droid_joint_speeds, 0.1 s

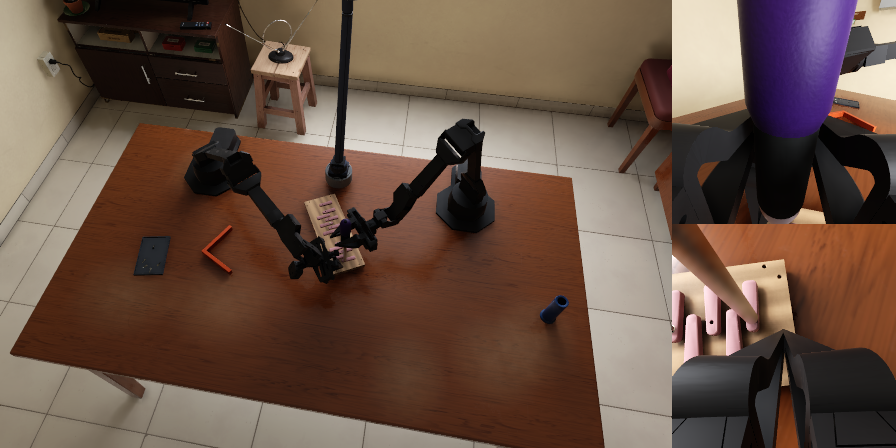R joints 49 54 48 36 65 103, 389 70 29, -23 54 -81, 91 41 1, 0. L joints 53 14 128 0 -53 0, 374 57 168, 60 -80 1, -80 -60 0, 29. Camera 1114 200 1395, -54 -10 -83, -18 98 -1

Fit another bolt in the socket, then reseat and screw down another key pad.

[0.00, 0.00, 0.00, 0.00, 0.00, 0.00, 1.00, 0.00, 0.00, 0.00, 0.00, 0.00, 0.00, 0.71]
